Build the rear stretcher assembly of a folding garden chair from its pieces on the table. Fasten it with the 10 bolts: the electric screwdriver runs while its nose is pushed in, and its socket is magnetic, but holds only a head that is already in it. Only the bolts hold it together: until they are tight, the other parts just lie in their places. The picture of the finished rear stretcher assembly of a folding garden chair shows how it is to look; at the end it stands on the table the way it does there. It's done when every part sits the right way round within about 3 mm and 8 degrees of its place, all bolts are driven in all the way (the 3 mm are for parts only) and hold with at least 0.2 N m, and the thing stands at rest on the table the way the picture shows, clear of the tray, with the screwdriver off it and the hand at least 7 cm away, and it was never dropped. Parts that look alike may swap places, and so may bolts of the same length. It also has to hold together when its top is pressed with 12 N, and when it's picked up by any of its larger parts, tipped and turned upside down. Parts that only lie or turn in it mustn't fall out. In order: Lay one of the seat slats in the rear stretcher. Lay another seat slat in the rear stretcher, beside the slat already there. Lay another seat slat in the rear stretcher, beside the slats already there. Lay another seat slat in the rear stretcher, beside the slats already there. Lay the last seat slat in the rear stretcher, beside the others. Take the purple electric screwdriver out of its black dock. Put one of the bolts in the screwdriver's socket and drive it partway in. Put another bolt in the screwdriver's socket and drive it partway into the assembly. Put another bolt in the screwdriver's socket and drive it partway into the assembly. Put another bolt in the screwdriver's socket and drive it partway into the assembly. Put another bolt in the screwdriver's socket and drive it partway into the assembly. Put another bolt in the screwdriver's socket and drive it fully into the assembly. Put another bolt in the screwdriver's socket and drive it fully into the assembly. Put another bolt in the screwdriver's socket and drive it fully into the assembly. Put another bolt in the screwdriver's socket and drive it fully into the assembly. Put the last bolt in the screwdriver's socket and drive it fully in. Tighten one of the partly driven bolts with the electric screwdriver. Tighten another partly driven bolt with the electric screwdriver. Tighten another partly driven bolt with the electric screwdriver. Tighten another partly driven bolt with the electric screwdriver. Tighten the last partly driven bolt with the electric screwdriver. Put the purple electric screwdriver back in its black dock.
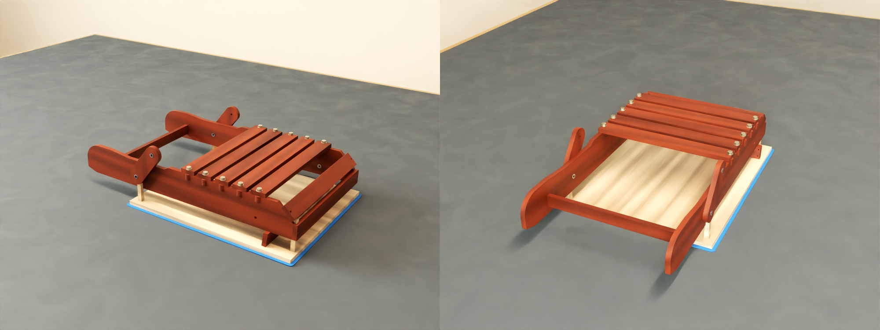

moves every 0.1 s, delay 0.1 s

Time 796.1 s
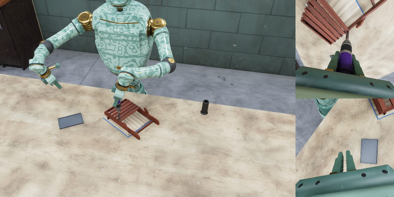C540 R364755584534591525559500419010e336717640 L453751540465593506485500401032e529714579

L501500500499496500500
L501498499500495500500
L501495500
L500493500499500499500
L500494501499504499500
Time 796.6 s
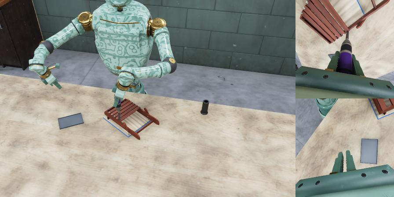C540 R364755584534591525559500419010e336718640 L453751539464593504490500400032e530714580

L500497502500505500500
L500498501500503500500
hold
hold
hold
hold
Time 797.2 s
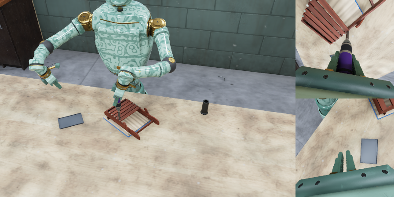C540 R364755584534591525559500419010e336717640 L453750540465594505485500401032e529713579

hold
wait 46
L501490502
L502479504
L512481514
L524490527e532502508
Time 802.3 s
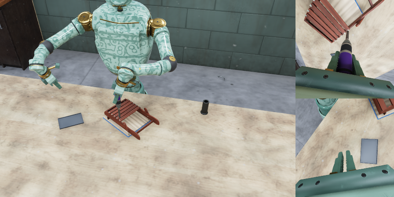C540 R364755584534591525559500419010e336717640 L453745540465594505485500401032e530711579

L533496534
L535499536
L536500536
L536501537
L532501533
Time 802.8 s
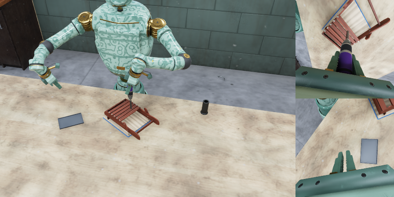C540 R364755584534591525559500419010e336718640 L472743559465593504486499401032e551711586

L527502528
L517507518
L506512508
L501509502
hold
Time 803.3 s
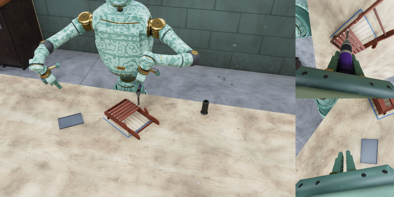C540 R364755584534591525559500419010e336718640 L481747569465594505485500401032e564712595

L501499501
hold
hold
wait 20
L500500501
L500501500
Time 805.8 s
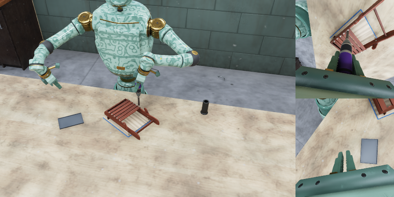C540 R364755584534591525559500419010e336718640 L481748569465594505485500401032e565712595

L500503500
L501503501
L501503501
hold
L500501500
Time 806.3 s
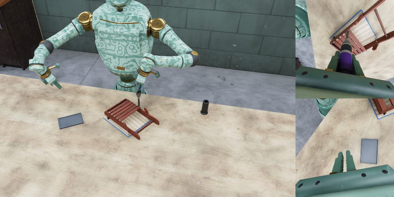C540 R364755584534591525559500419010e336718640 L481750569465594505485500401032e565713596

hold
L500500500
L501499500
L502499501
L501499503
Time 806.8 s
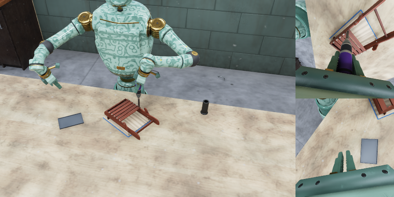C540 R364755584534591525559500419010e336718640 L481750569465594505485500401032e565713596

hold
L498499501
L498500500
L500504500
L501506500
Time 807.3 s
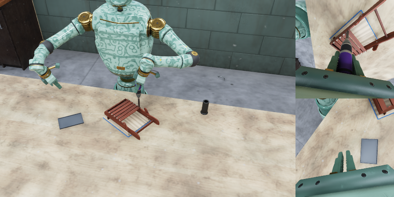C540 R364755584534591525559500419010e336718640 L481750569466594505485500401032e564713596

L501505500
hold
hold
hold
hold
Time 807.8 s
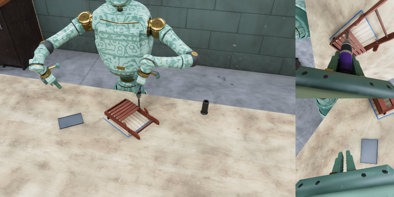C540 R364755584534591525559500419010e336718640 L481751569465594505485500401032e565714596

hold
hold
L500503500
hold
L501503501
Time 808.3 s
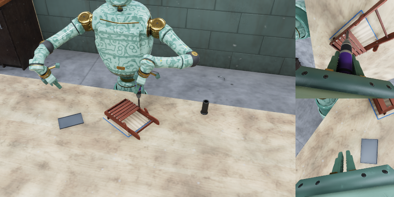C540 R364755584534591525559500419010e336718640 L481752569465594505485500401032e565714596

hold
L500504501
hold
hold
hold
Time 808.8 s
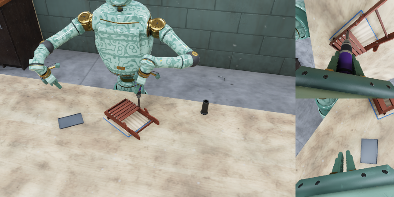C540 R364755584534591525559500419010e336718640 L481752569465594505485499401032e565714597

L500503500
hold
hold
hold
hold
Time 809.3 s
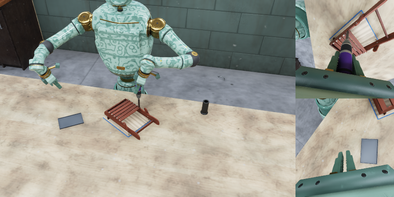C540 R364755584534591525559500419010e336718640 L481752569465594505485500401032e565714596

hold
L500504501
hold
hold
L500503500
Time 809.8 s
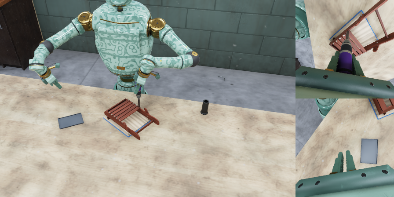C540 R364755584534591525559500419010e336718640 L481752569465594505485499401032e565714597

hold
hold
hold
hold
hold
L500500500
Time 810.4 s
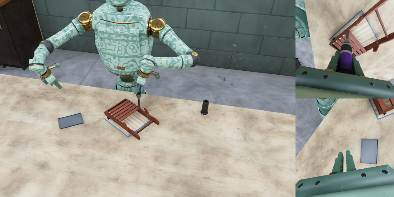C540 R364755584534591525559500419010e336718640 L481752569465594505485500401032e565714596

L500499500
L500503500
L500506501
L500506501
L500504500
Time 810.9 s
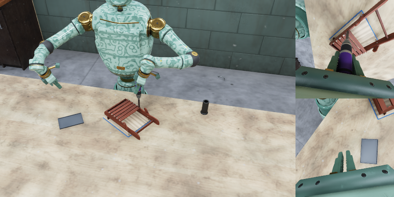C540 R364755584534591525559500419010e336718640 L481752569465594504486500401032e565714596

L500500500
L501498500500500500500
L500499500500497500500
L500499500500495500500
L500497500500496500500
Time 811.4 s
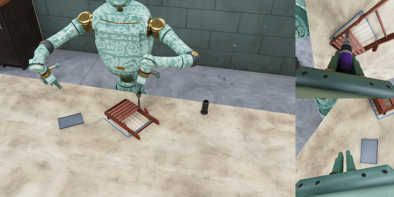C540 R364755584534591525559500419010e336718640 L481751569465594504488500401032e565714596

L500495500500499500500
L500494501500503500500
L500496501500505500500
L500499501500504500500
hold
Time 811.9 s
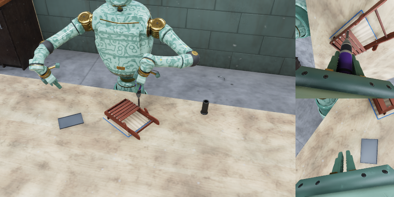C540 R364755584534591525559500419010e336717640 L481750569465594505486500401032e565713596

hold
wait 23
L500498501
L497495504
L494492507
L491493510
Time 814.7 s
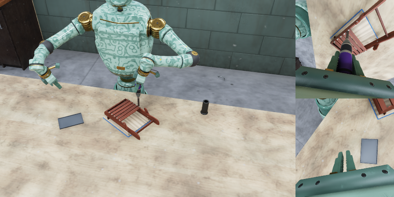C540 R364755584534591525559500419010e336718640 L480749570465594505485500401032e564713596

L490497511
L494501507
L498502503
L500503501
L500502500
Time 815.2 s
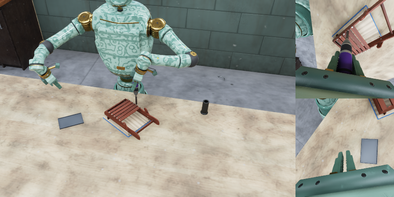C540 R364755584534591525559500419010e336718640 L477749573465594505485500401032e563713594

L500501500
L500501500
L500501500
hold
L501500500
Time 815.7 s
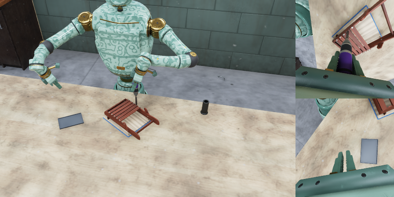C540 R364755584534591525559500419010e336718640 L477750573465594505485500401032e563714594

L502500500
L501500501
L500500502
L499500501
L499501500
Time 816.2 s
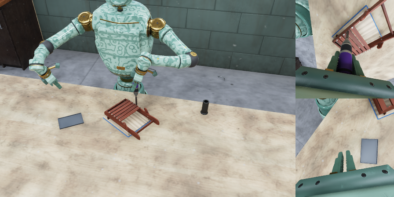C540 R364755584534591525559500419010e336718640 L477750573465594505485500401032e563714595

L500504500
L501507500
L501506500
hold
L500503500
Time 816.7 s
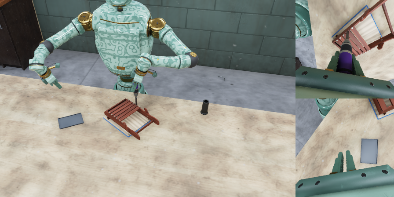C540 R364755584534591525559500419010e336718640 L477751573465593505485500401032e563714595

hold
L500503501
hold
L500504501
hold
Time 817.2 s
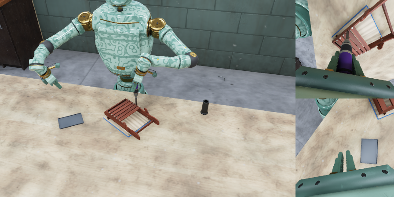C540 R364755584534591525559500419010e336718640 L477751573465594505485500401032e563714595

hold
L500504500
hold
hold
hold
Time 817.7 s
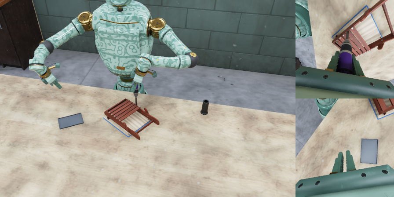C540 R364755584534591525559500419010e336718640 L477752573465594505485500401032e563715595

hold
hold
hold
L500503501
hold
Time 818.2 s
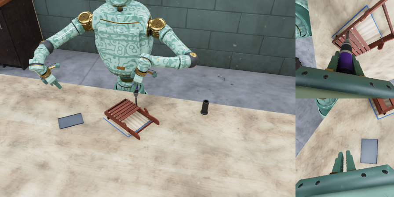C540 R364755584534591525559500419010e336718640 L477752573465594505485500401032e563715595

hold
hold
hold
hold
hold
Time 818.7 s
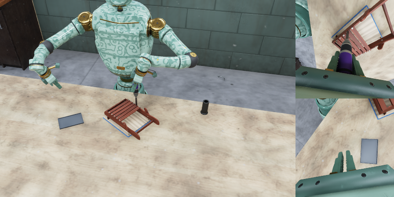C540 R364755584534591525559500419010e336718640 L477752573465594505485500401032e563715595

hold
hold
hold
L500503500500500500500
hold
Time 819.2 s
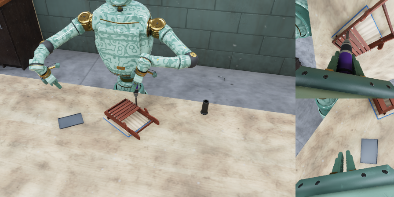C540 R364755584534591525559500419010e336718640 L477752573465594505485500401032e563715595

hold
hold
L500501501
L500499501
L500502500
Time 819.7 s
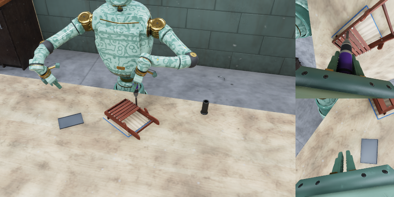C540 R364755584534591525559500419010e336718640 L477752573465594505485500401032e563715595

L500506500
hold
hold
L500500501
L500497500500500500500
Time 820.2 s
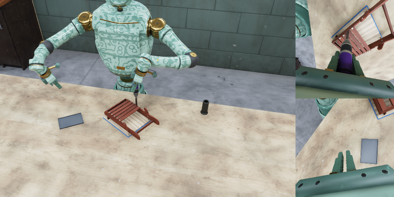C540 R364755584534591525559500419010e336718640 L477752573465594505485500401032e563715595

L500498500500497500500
L500499500500495500500
L500496500500496500500
L500494500500499500500
L500494501500503500500
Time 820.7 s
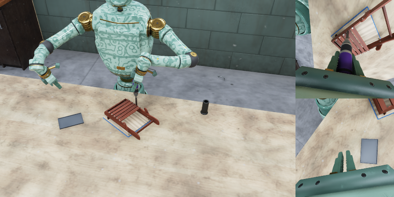C540 R364755584534591525559500419010e336718640 L477751573465594503490500400032e563714595

L500497501500505500500
L500499501500504500500
hold
hold
L501498500
hold
